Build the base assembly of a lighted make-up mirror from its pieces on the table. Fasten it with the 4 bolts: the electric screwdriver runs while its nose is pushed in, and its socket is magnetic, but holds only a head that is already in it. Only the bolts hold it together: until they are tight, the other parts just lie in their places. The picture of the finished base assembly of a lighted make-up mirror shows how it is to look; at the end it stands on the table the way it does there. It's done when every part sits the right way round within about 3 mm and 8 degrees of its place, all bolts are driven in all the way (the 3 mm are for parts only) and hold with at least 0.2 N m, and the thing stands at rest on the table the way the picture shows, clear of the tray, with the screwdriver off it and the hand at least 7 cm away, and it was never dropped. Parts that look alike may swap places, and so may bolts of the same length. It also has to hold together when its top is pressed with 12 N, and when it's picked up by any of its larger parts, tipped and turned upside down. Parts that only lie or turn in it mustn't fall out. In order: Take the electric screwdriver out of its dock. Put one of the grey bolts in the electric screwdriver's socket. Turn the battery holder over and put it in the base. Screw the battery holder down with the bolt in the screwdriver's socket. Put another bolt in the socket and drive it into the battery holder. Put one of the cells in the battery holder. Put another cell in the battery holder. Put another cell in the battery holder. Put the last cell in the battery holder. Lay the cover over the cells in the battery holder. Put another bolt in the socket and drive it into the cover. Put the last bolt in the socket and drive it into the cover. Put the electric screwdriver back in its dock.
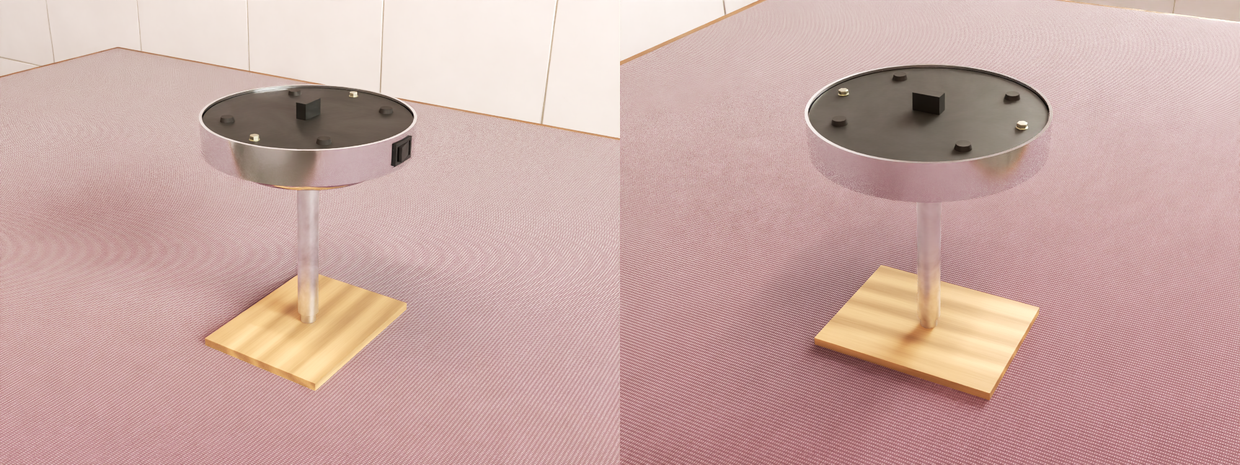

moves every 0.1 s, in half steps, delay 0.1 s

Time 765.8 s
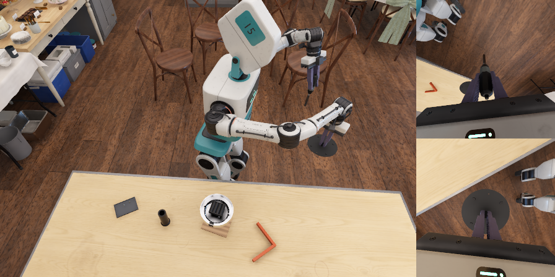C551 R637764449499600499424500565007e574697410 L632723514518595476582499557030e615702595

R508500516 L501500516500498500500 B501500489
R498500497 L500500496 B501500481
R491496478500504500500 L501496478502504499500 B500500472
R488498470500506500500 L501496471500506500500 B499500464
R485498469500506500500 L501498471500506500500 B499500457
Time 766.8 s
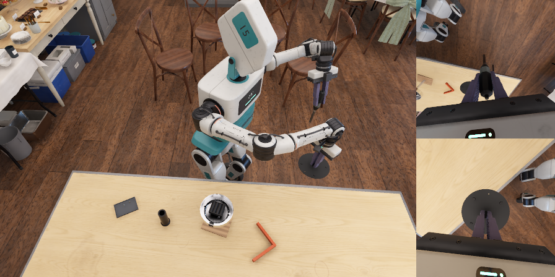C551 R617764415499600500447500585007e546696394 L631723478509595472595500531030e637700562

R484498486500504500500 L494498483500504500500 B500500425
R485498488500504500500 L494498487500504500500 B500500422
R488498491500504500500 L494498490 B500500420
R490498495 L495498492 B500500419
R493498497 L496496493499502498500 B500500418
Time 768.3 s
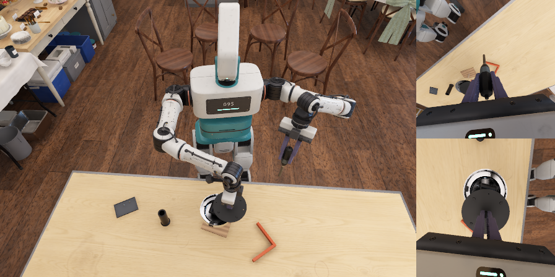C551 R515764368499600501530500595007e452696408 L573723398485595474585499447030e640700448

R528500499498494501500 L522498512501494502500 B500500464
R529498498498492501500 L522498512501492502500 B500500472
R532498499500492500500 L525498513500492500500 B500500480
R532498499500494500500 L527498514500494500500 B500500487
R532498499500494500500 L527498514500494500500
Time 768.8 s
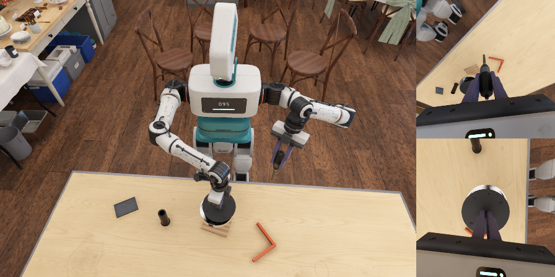C551 R506764369499600501537500593007e448697416 L565723394483595476581500441030e637701437

R532498499500494500500e531494500 L525498513500494500500
R526498500500494500500 L519498512500494500500
R513498499 L511498507
R504500500 L504498502
R503498501
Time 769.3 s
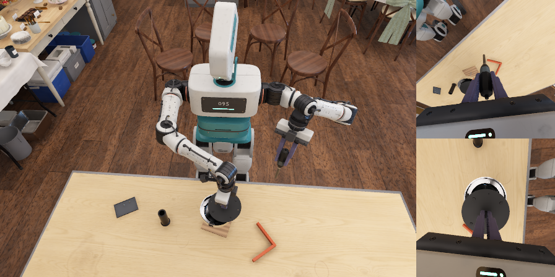C551 R512764369499600501533500594007e455697416 L570723397483595475583500444030e640701441

hold
L501498502
hold
hold
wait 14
R498502501
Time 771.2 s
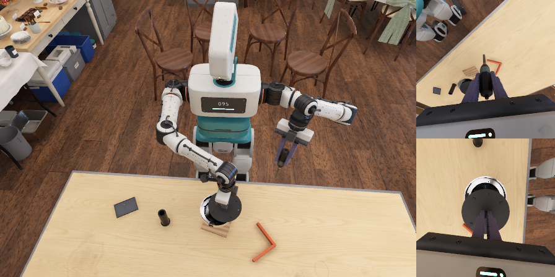C551 R512764369499600501533500594007e455697416 L570723397484595475583500444030e640701442

R492510498500502500500
R486518497
R486518497498502501500
R490512499498502501500
R496506500
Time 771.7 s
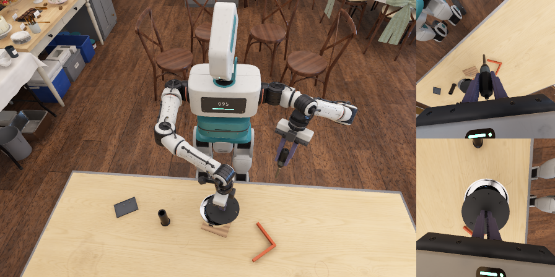C551 R510768368498600500535500594007e453699416 L570723397484595475583500444030e640701442

hold
R500498500
hold
hold
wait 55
R498500501499500498500
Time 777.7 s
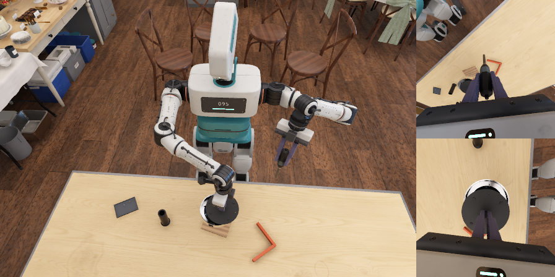C551 R509768368498600500535500594007e452699416 L570723397484595475583500444030e640701442

R488506503499502494500
R475514506497502492500
R474516507497502492500
R481516507499500494500
R490512506500500496500
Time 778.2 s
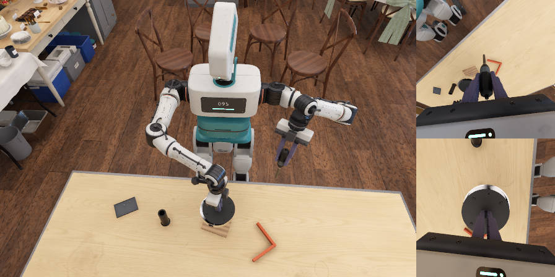C551 R505771369504600498536500593007e444701416 L570723397484595475583500444030e640701442

R496510505
R498508501
R498506501
R498502501
R497500502
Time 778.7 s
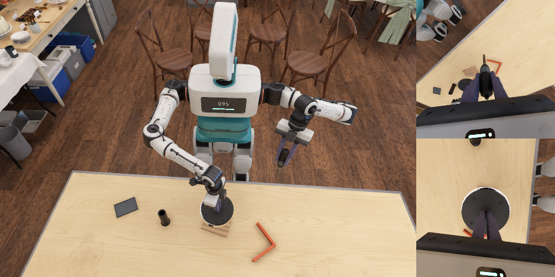C551 R504774370505600498536500593007e441703416 L570723397484595475583500444030e640701442

hold
R496498500
R494498501
R496500500499500503500
R497502502500500504500
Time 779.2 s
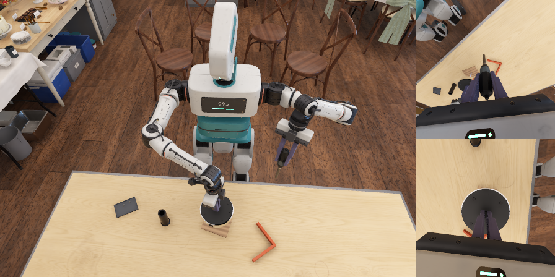C551 R503774370506600498536500593007e440703417 L570723397484595475583500444030e640701442

R497502502501500506500
R497504502503500505500
R498504501503500505500
R498504501503500508500
hold
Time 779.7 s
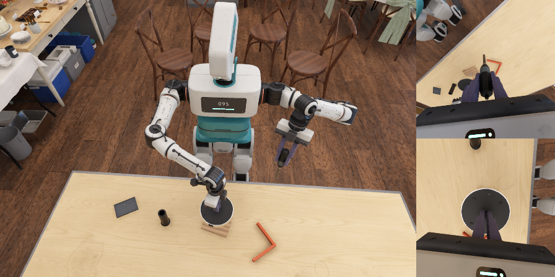C551 R503775370501600500536500593007e443703416 L570723397484595475583500444030e640701442

R500500500
R500500500501500502500
hold
R500500500
hold
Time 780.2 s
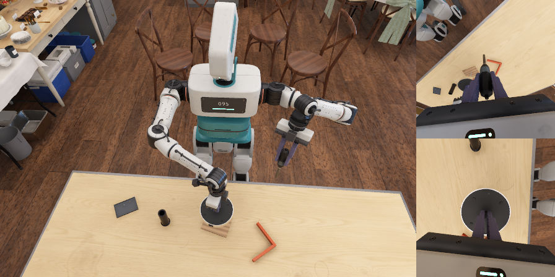C551 R503776370499600501536500593007e445703416 L570723397484595475583500444030e640701442

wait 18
R500498500500500500515
R500500500
hold
hold
hold
R500488500
R500468500e499476503
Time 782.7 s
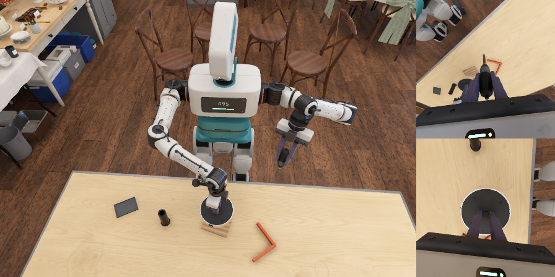C551 R503776370499600501536500593022e445703416 L570723397484595475583500444030e640701442

R501458502
R499462503
R499476503
R500490500
hold
